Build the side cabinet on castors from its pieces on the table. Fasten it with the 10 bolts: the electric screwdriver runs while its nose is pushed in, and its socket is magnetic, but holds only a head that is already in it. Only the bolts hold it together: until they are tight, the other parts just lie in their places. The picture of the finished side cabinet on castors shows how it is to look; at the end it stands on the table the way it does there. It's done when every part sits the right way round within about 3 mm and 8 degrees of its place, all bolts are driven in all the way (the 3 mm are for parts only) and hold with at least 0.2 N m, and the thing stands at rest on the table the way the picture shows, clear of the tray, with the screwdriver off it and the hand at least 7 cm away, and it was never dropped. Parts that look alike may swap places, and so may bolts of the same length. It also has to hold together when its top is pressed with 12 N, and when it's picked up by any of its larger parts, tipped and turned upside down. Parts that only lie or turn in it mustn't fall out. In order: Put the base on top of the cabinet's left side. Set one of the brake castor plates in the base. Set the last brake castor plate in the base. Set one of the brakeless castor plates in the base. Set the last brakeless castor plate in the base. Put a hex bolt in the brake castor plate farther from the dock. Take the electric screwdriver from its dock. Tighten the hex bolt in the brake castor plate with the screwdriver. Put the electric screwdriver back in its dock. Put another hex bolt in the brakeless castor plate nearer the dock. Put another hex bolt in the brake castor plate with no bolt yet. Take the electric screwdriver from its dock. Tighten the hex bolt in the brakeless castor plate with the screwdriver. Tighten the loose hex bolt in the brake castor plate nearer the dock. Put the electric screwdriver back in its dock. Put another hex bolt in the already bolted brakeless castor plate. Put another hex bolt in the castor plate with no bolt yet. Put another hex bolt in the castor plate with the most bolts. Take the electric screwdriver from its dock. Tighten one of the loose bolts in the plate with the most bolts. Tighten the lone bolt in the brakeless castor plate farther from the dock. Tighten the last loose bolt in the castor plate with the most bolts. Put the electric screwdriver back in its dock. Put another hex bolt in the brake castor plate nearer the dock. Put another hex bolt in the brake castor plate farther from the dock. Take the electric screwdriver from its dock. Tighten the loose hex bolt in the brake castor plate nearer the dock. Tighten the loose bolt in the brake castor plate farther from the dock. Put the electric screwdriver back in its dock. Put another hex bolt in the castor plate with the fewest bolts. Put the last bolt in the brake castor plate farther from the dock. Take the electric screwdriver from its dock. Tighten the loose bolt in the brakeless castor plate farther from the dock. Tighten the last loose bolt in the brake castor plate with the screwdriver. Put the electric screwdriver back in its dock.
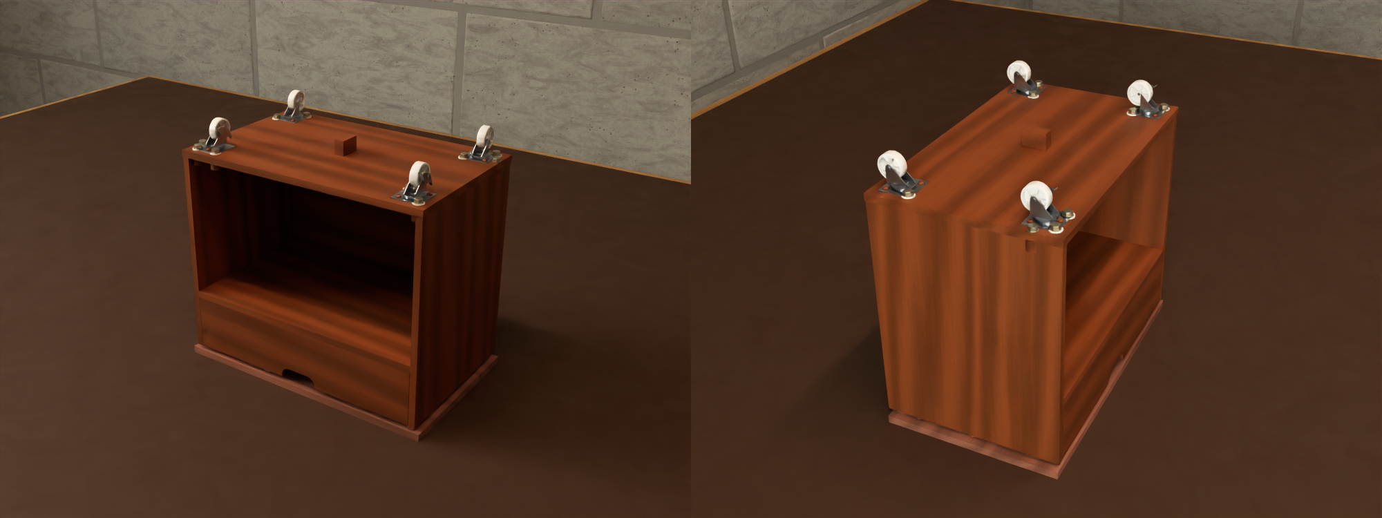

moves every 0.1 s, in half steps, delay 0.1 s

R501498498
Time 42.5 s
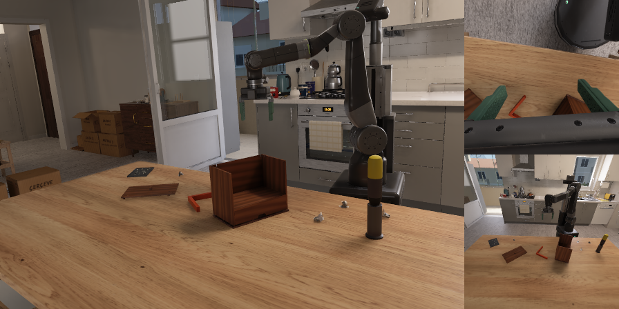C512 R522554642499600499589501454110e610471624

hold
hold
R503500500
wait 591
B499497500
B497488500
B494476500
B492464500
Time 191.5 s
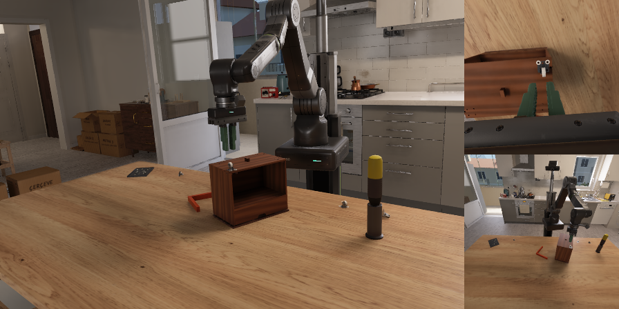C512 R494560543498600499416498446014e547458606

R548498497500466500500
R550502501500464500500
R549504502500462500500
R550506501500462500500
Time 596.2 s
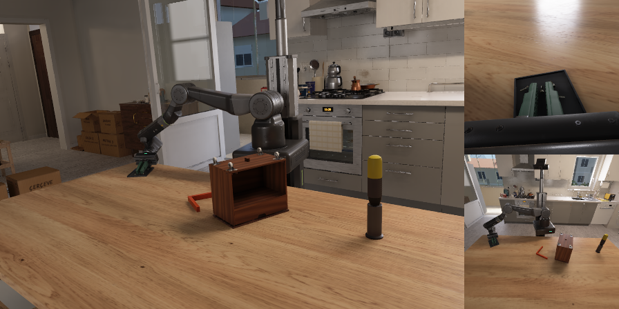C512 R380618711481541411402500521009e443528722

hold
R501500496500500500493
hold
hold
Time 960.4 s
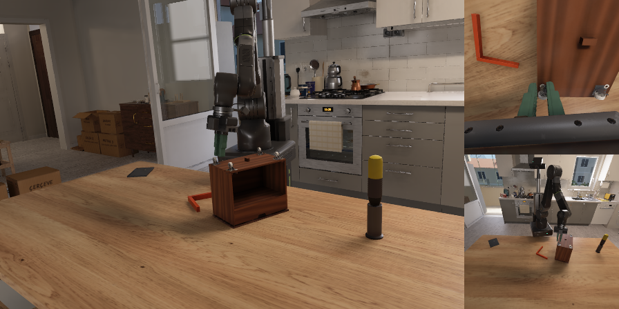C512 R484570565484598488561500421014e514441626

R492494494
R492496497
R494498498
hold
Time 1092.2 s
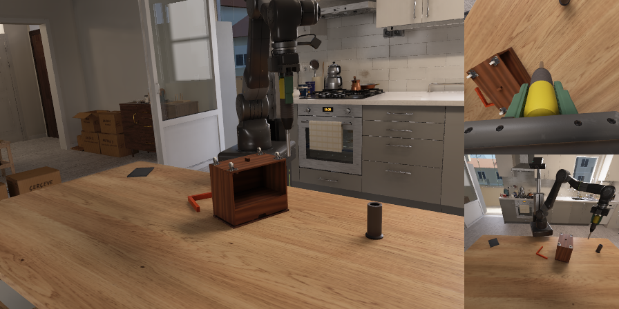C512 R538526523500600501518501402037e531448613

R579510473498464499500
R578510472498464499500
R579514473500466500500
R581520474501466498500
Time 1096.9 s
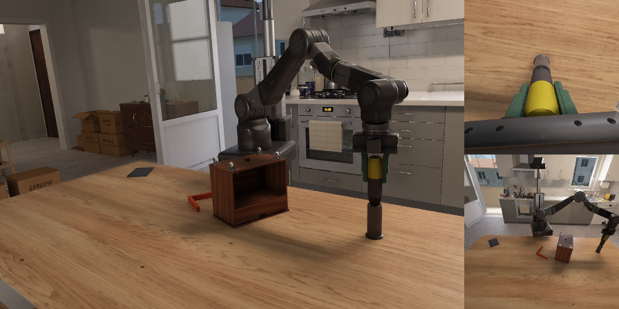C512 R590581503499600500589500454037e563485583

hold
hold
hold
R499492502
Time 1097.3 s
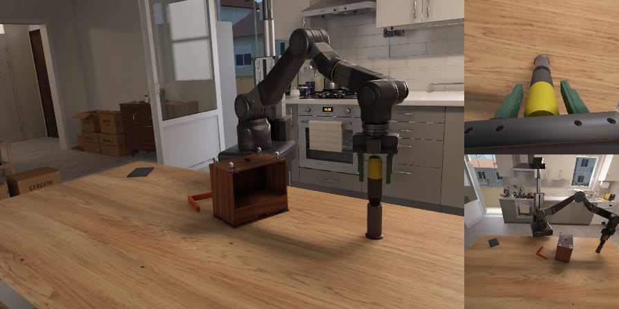C512 R590581504499600500589500454057e563485583

R499486502
R499476502
R500468503
R500460503
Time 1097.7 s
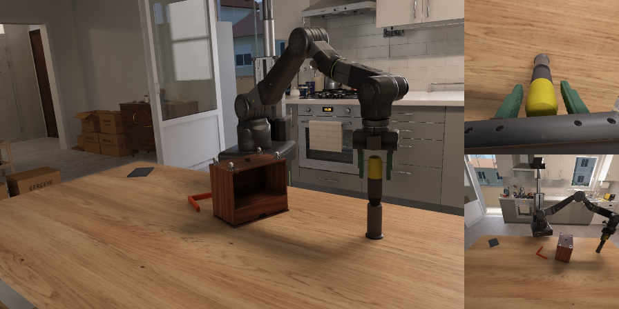C512 R590578503499600500589500454057e563484584

R499456502
R498454503
R498456503
R498462503
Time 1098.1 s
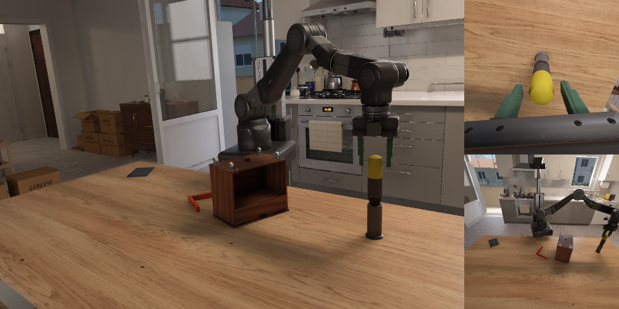C512 R590569503499600500589500454057e562481586

R499466502
R500472503
R500476503
R499482504
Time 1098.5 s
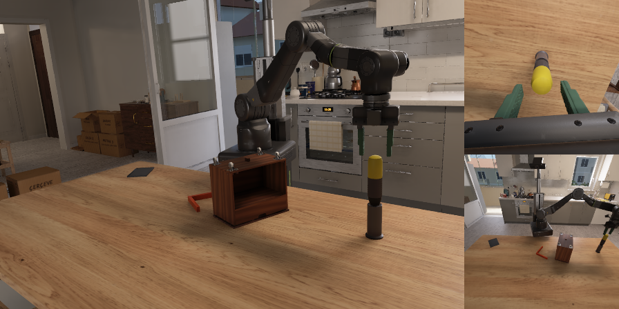C512 R590562503499600500589500454057e561479587

R498486503
R499492502
hold
hold
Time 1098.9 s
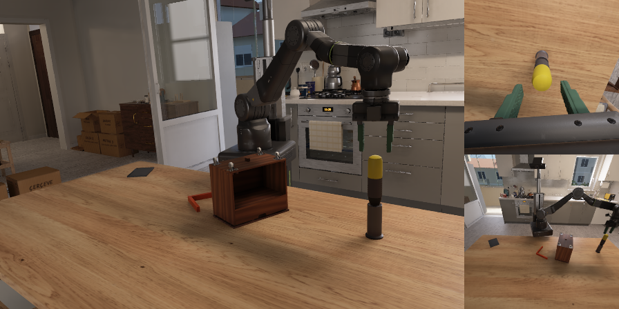C512 R590560503499600500589500454057e561478588

hold
hold
hold
hold
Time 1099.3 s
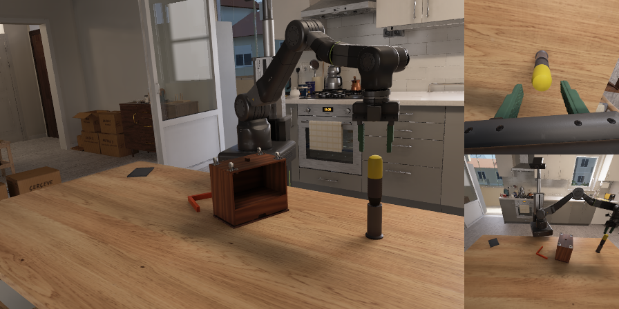C512 R590560503499600500589500454057e561478588

hold
hold
hold
hold
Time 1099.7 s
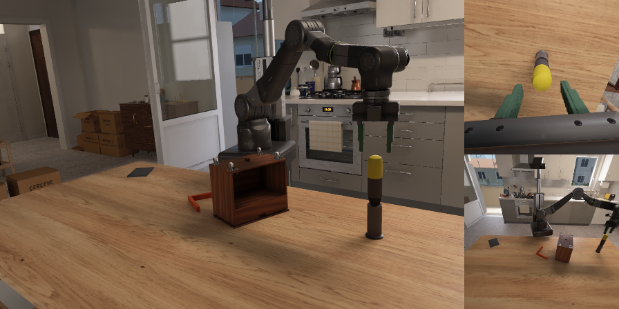C512 R590560503499600500589500454057e561478588

done
